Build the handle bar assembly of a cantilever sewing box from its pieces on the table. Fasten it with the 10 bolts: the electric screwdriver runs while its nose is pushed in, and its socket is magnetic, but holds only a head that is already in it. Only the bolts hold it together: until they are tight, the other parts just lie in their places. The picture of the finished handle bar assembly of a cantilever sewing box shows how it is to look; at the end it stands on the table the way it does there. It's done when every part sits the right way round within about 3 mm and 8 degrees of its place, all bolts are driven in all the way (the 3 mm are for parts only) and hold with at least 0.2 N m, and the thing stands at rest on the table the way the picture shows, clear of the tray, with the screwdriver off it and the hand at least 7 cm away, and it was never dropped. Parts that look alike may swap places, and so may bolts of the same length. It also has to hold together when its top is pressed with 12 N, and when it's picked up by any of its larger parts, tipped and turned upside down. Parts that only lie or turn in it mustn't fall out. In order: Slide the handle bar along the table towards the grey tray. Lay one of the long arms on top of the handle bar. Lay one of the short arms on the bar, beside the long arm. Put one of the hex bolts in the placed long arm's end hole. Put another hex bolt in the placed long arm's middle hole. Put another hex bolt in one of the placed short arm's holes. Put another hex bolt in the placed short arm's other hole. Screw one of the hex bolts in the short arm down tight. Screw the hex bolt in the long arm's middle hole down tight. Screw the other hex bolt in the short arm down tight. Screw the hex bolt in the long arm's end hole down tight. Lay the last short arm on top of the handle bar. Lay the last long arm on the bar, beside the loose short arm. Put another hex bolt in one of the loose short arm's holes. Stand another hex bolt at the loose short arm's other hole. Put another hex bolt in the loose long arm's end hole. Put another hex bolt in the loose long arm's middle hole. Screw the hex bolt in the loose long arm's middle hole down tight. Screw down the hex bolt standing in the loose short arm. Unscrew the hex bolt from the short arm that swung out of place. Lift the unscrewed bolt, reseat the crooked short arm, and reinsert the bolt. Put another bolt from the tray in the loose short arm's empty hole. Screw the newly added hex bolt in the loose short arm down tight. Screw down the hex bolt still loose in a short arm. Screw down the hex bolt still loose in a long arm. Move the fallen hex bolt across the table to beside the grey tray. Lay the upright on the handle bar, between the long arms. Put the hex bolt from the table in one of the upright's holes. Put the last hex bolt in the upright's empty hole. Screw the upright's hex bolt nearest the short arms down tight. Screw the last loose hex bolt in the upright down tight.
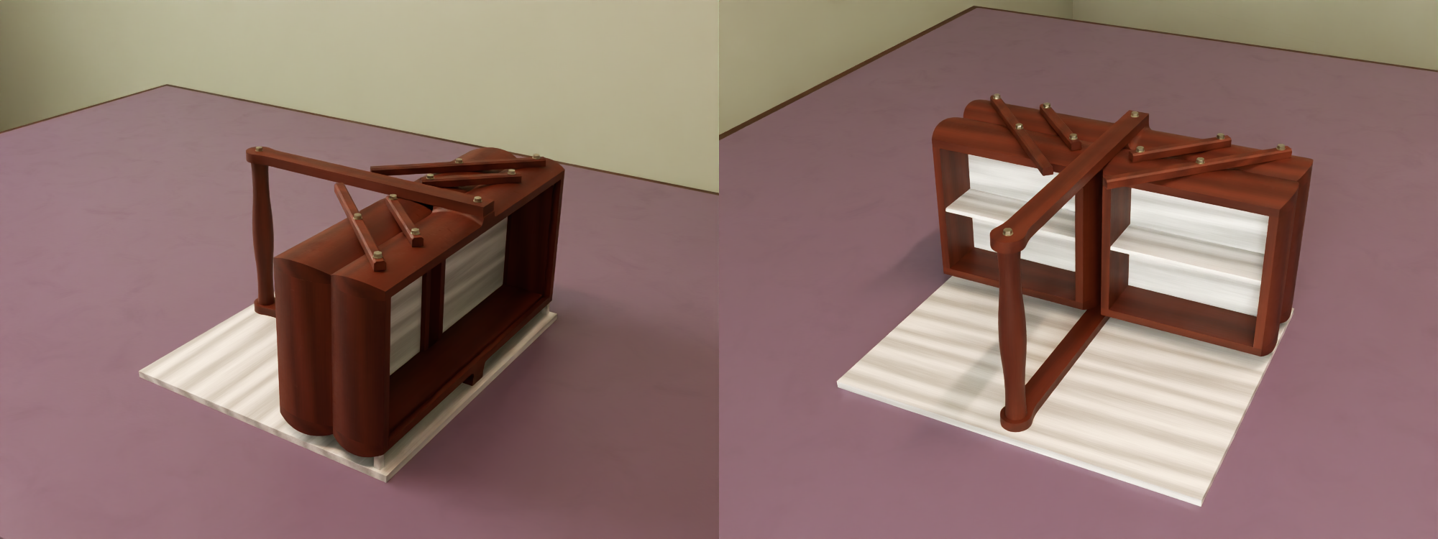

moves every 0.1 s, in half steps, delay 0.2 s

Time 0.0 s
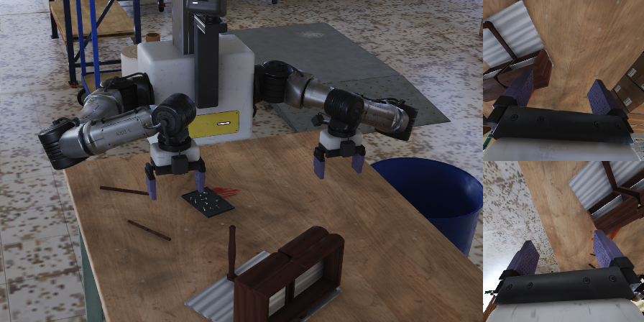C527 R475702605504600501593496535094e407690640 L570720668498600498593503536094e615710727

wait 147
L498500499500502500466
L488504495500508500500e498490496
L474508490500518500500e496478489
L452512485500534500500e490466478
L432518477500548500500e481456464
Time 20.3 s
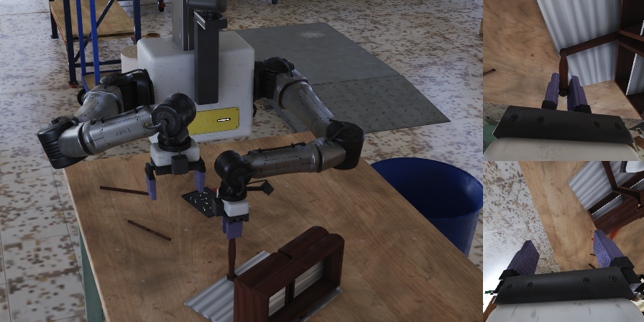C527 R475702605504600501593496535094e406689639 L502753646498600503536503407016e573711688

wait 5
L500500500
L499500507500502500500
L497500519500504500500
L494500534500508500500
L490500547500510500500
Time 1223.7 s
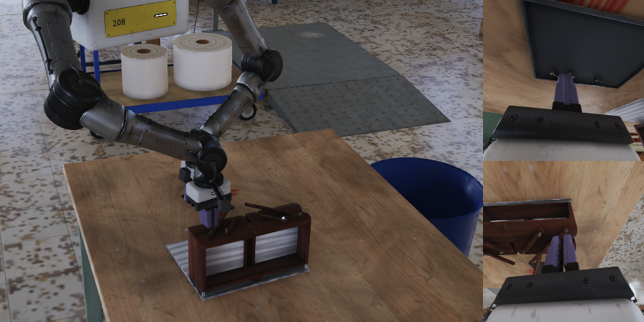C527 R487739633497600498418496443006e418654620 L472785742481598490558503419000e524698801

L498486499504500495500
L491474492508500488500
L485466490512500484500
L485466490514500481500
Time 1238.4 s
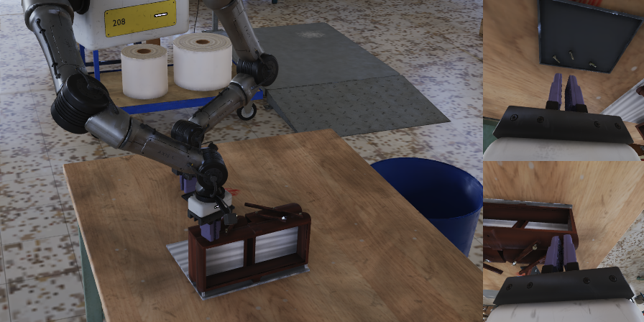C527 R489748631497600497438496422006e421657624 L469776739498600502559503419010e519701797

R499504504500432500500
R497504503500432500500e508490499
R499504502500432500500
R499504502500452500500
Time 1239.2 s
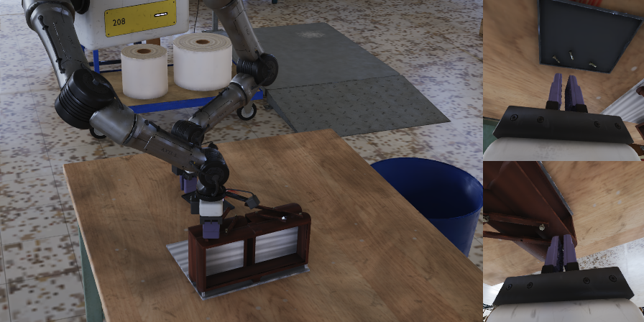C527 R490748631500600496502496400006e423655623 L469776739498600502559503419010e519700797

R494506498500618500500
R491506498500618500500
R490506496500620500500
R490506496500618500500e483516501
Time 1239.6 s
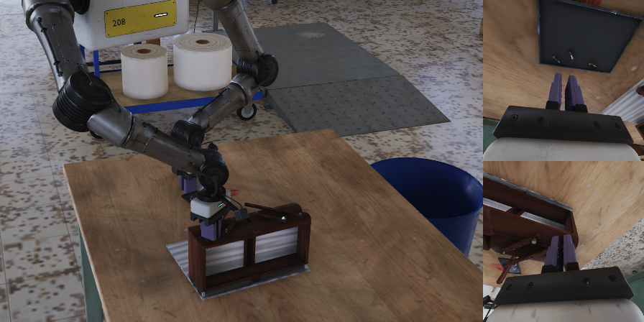C527 R489748631497600497430496429006e420658623 L469776739498600502559503419010e519701797

R490506499500618500500
R490506502500620500500
R492506503502620501500e485520505
R492506506502618501500
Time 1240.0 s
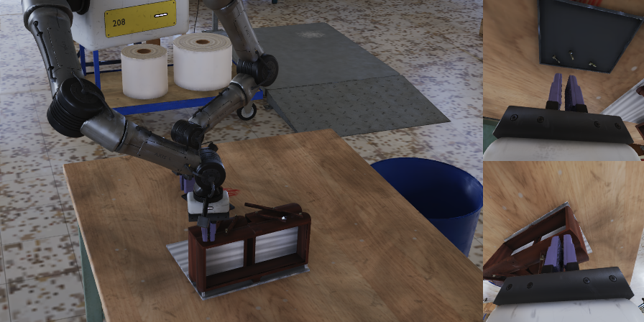C527 R487748632497600501402496520006e416662624 L469776739498600502559503419010e519701797

R493506508500618500500
R494506510500620500500
R494506510500620500500e486522509
R495504509500618500500
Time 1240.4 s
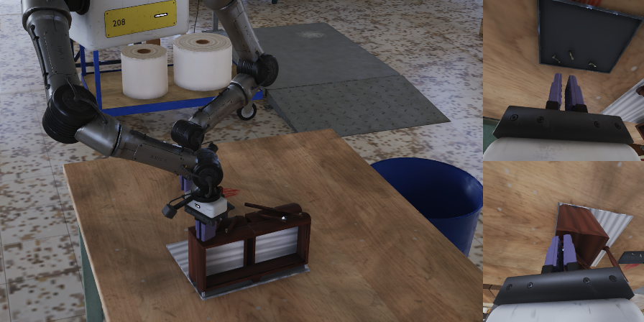C527 R488748634499600504454496589006e413666625 L469776739498600502559503419010e520701797

R498504509502618501500
R501504508502618501500
R503504508500620500500e495526517
R505504507500620500500
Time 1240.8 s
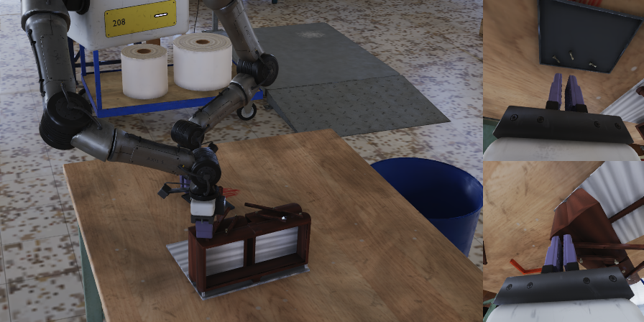C527 R488748635502600504528496596006e410672628 L469776739498600502559503419010e519701797

R505504507502620501500
R506504505500618500500
R506504502500618500500e500526521
R506504500500618500500
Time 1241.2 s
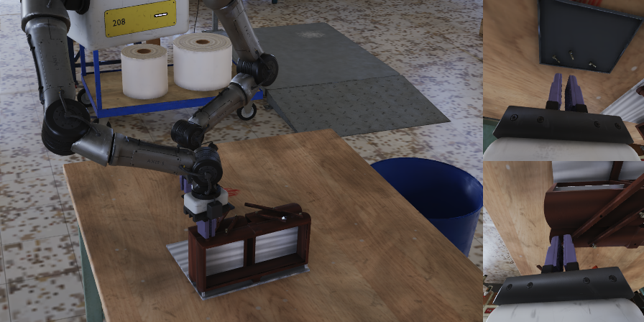C527 R490748634504600501592496538006e410678632 L469776739498600502559503419010e519701797

R507504498500620500500
R507504498500620500500
R505504497500620500500e503526527
R505506494500618500500
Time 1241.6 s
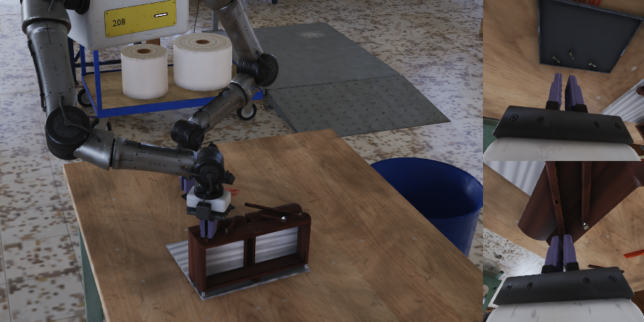C527 R491748632503600497582496444006e410684638 L469776739498600502559503419010e519701797

R505506494501616498500
R501506496500584500500
R497506500500538500500 L499500502
hold
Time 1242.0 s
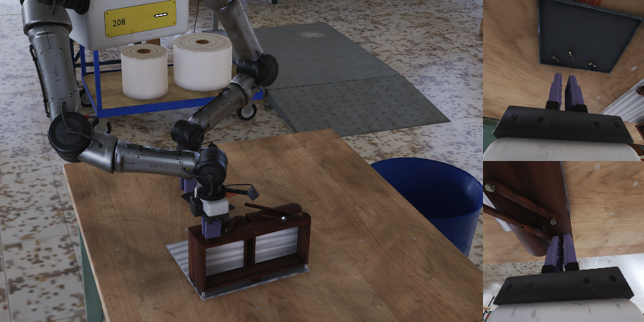C527 R490747631500600496519496402006e411688644 L469776739498600502559503419010e519701797

hold
hold
hold
R499504502e501506508
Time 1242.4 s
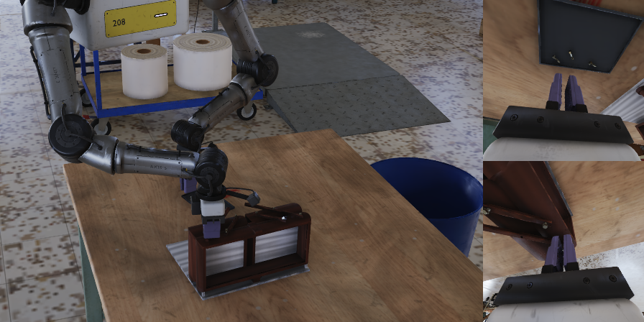C527 R490747631501600496515496401006e411689644 L469776739498600502559503419010e519701797

hold
R500500500e502510513
hold
R502498501e502508513
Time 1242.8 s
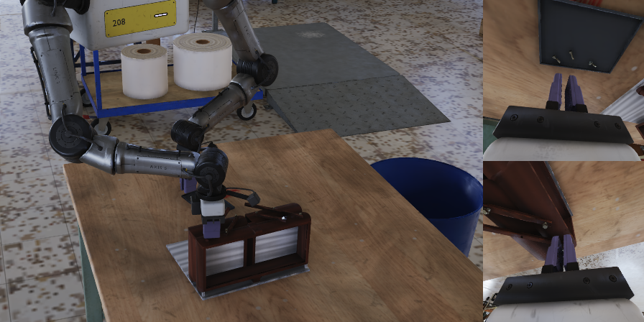C527 R490747631500600496515496401006e411690646 L469776739498600502559503419010e519701797

R501496498
L500500500
hold
hold
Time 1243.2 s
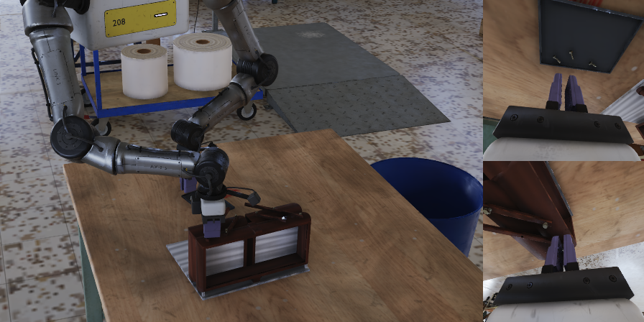C527 R491747631500600496515496401006e411691647 L469776739498600502559503419010e519701797

hold
hold
R500498500
hold
R500498500
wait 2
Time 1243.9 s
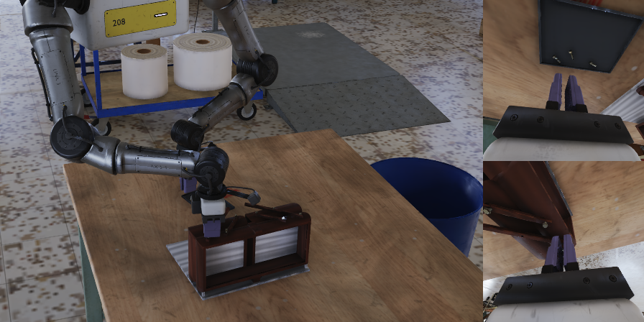C527 R491747631500600496515496401006e411691647 L469776739498600502559503419010e519701797

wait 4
R500502500
R499504502
R499504502
R500504500
R500504500
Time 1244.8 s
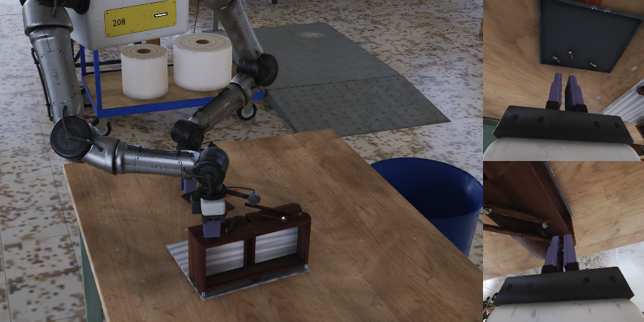C527 R490747631500600496515496401006e411691647 L469776739498600502559503419010e519701797

R500502500
R499502502
Re499508510
hold
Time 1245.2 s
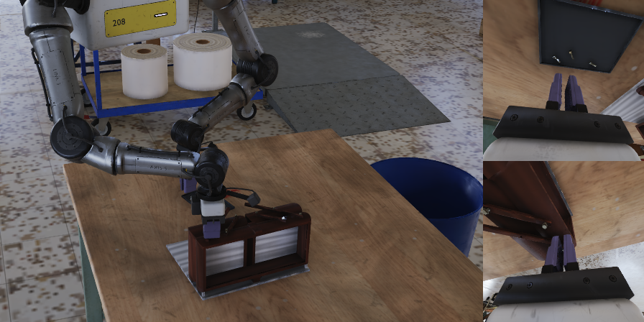C527 R490747631500600496515496401006e411691647 L469776739498600502559503419010e519701797

R497504503e501510514
hold
Re499510513
R496504505
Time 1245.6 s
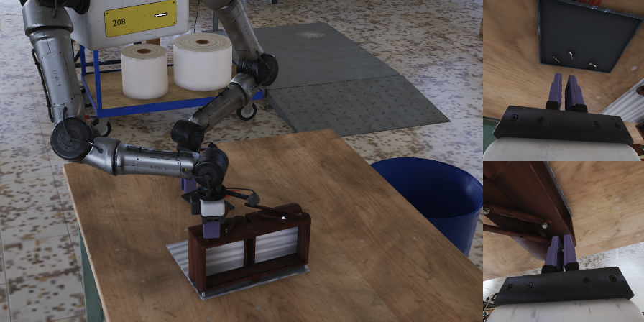C527 R490747631501600496515496401006e411693650 L469776739498600502559503419010e519701797

hold
hold
hold
hold
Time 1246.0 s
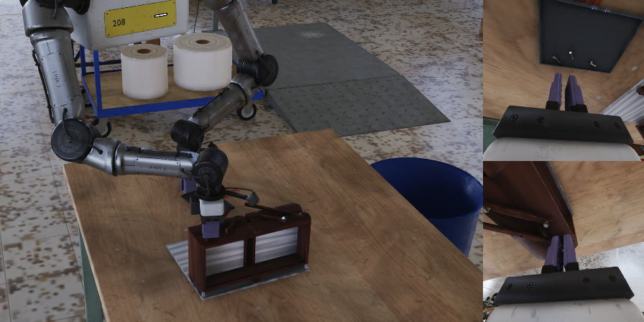C527 R490748631500600496515496401006e411694651 L469776739498600502559503419010e519701797

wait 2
R500502500500488500500
R499502502500454500500
R497502503500428500500
R496500505500418500500e493482472
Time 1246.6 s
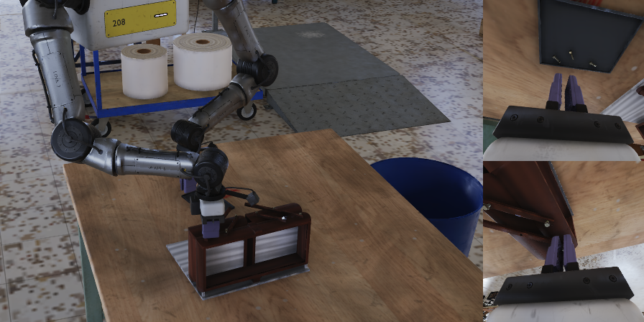C527 R490748632501600496537496407006e411693650 L469776739498600502559503419010e519701797

R495500506500416500500
R495500503500416500500
R495500503500416500500
R496500502500416500500e494478473
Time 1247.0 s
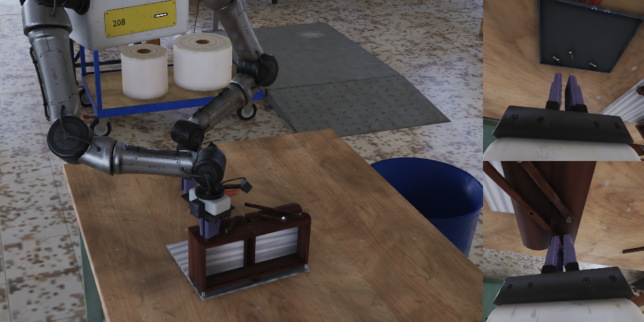C527 R490748633503600497580496440006e409690644 L469776739498600502559503419010e519701797

R496502502500430500500
R497502500500464500500
hold
R500502503502500501500
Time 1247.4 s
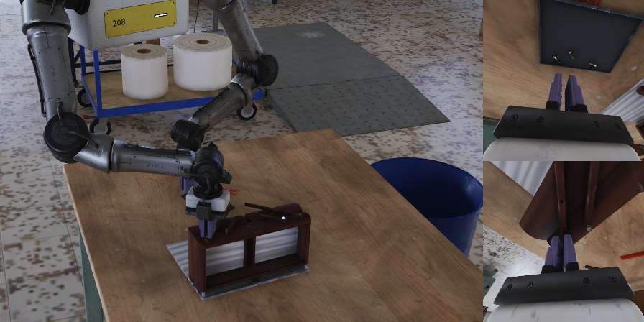C527 R490748633504600498599495484006e408686640 L469776739498600502559503419010e519701797

hold
hold
R500502500501500498500
R499500502501476498500
R497500500500442500500
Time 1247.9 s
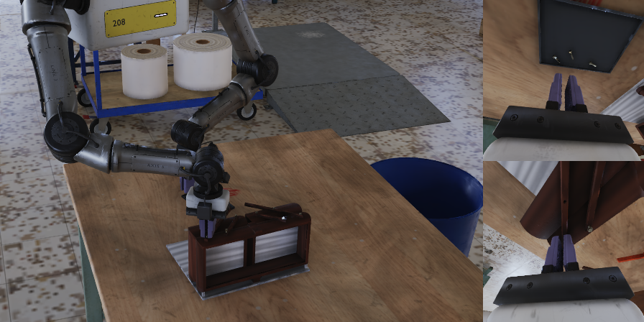C527 R490748634504600499599496485006e408686640 L469776739498600502559503419010e519701797

R497500500500424500500
R496500499500418500500e501476477
R494500498500418500500
R495502496500418500500
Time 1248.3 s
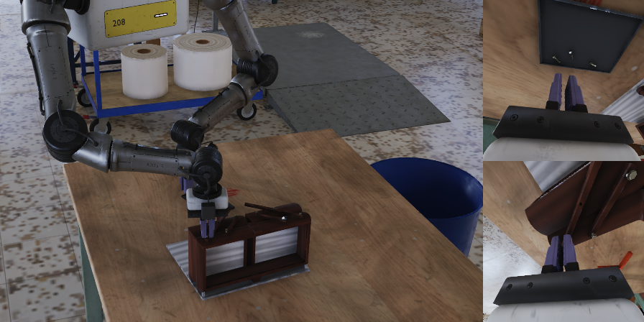C527 R490748634505600501596495528006e408683636 L469776739498600502559503419010e519701797

R495502496500418500500
R497500495500418500500
R497500495500440500500
hold
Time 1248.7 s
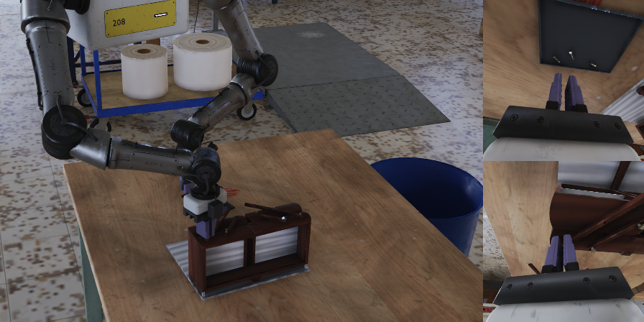C527 R489748635504600503561495579006e408679633 L469776739498600502559503419010e519701797

R498500499499496502500
hold
R500502500
R500502500500490500500
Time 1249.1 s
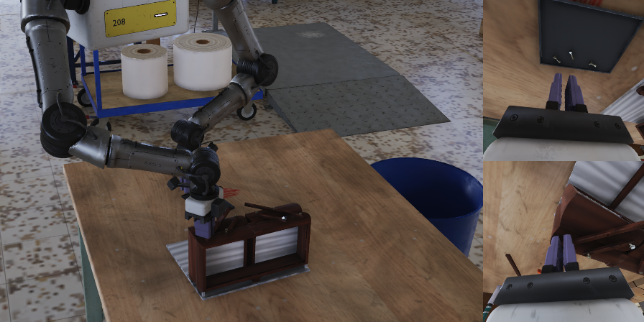C527 R489748635503600504546496589006e408678632 L469776739498600502559503419010e519701797

R500502497500458500500e505484488
R500500494500430500500
R500500494500420500500
R501500493500416500500
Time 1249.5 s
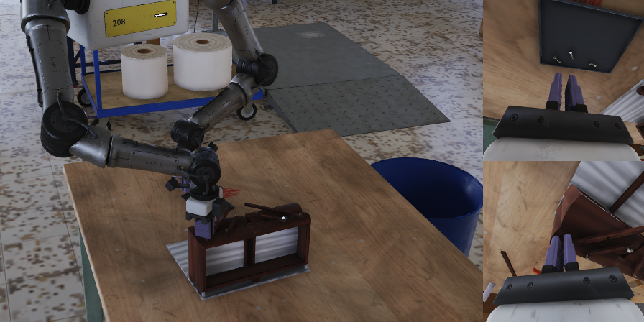C527 R488748635502600504519495598006e409675630 L469776739498600502559503419010e519701797

R501500493500416500500
R501500493498418499500
R502500494498418499500
R504500495500426500500e512480489
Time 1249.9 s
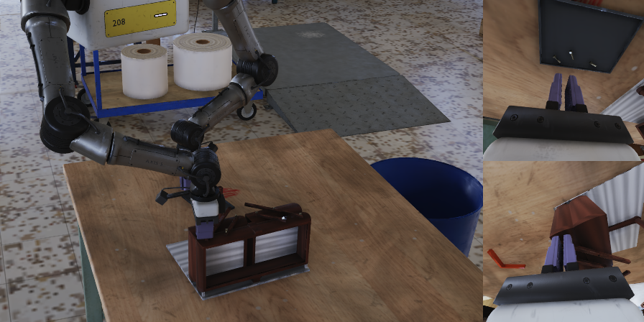C527 R487748634499600504458496590006e410671628 L469776739498600502559503419010e519701797

R503500497500458500500
R501500498500488500500
hold
R500500500
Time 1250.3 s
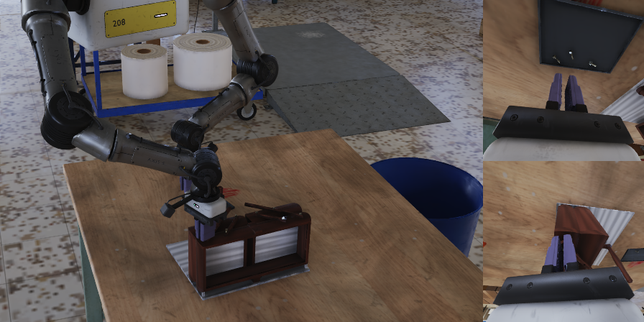C527 R487748633498600504429496571006e412669626 L469776739498600502559503419010e520701798

hold
R501500498500478500500
R503500497500444500500
R504500495500424500500
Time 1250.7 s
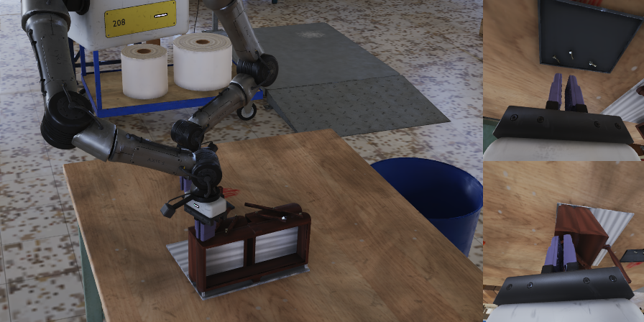C527 R487748633498600504425496566006e412669626 L469776739498600502559503419010e520701798

R504500498500418500500
R504500498498416499500
R504500498498416499500e515480495
R504500501500418500500
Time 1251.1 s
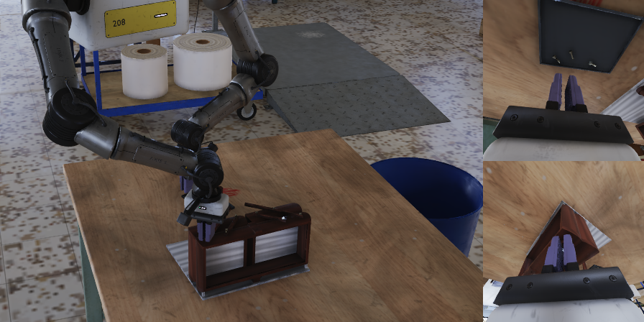C527 R487748632496600501401496512006e414666625 L469776739498600502559503419010e519701797

R504500501500418500500
R503500503500438500500
R503500500500472500500
hold
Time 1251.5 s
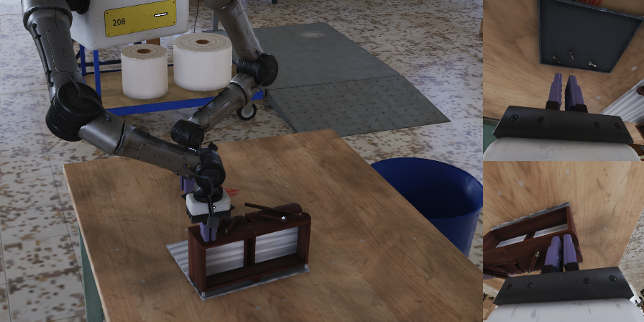C527 R487748631496600499410496457006e417662624 L469776739498600502559503419010e519701797

R500500500
hold
R500500500500492500500
R503500503500462500500
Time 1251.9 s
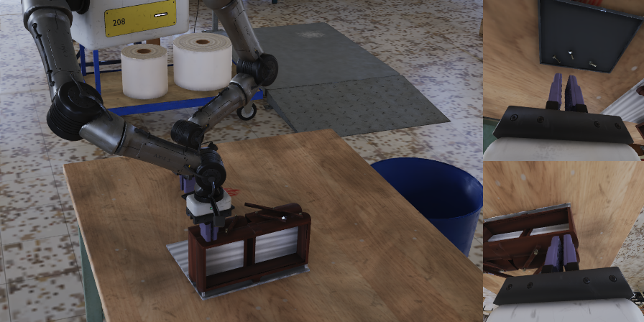C527 R488748631496600499411496454006e417662625 L469776739498600502559503419010e519701797

R505500504500432500500
R505502504500420500500
R505502504500418500500e515484498
R502502504500416500500
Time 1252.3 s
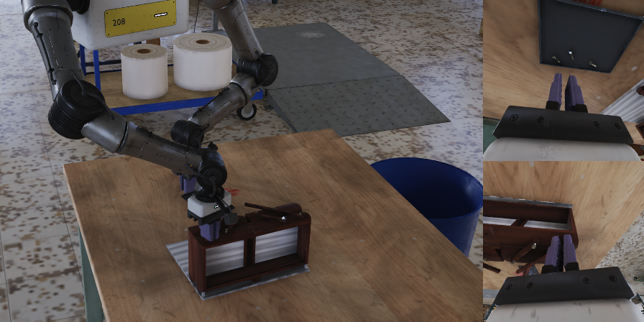C527 R488748631497600498437496422006e419661624 L469776739498600502559503419010e519701797

R502502504500422500500
R502502504500442500500
R500502503500460500500
R499502502500468500500
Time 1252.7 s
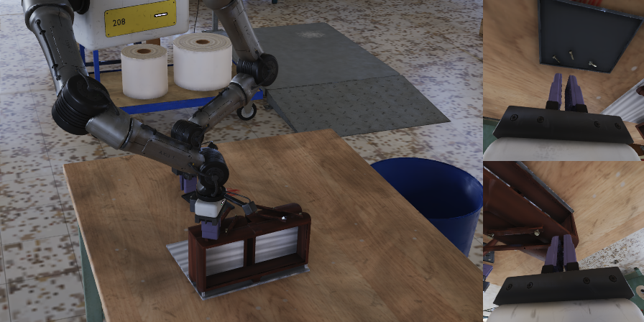C527 R490748631499600496491496400006e421658624 L469776739498600502559503419010e519701797

R500502503500470500500
R500502506500470500500e529460494
R499502502500478500500e541442493
hold
